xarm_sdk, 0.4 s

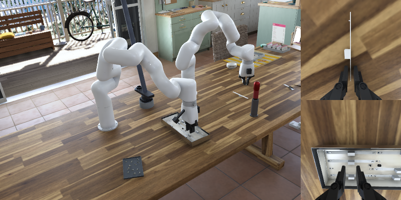R 484 -19 66, 1 0 -100, -100 6 -1, 24. L 236 746 26, 0 0 -100, 55 83 0, 13. Camera 1476 -857 920, -76 46 -46, 55 83 -8
right.set_servo_cartesian([483.7, -18.7, 65.7, -179.2, 0.0, -93.7])
right.set_gripper_position(231)
left.set_servo_cartesian([235.8, 745.9, 25.8, -179.8, 0.0, 146.4])
left.set_gripper_position(124)

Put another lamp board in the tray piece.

right.set_servo_cartesian([483.2, -18.9, 80.1, -179.4, -0.1, -93.6])
left.set_servo_cartesian([236.1, 745.6, 25.6, -179.8, 0.0, 146.4])
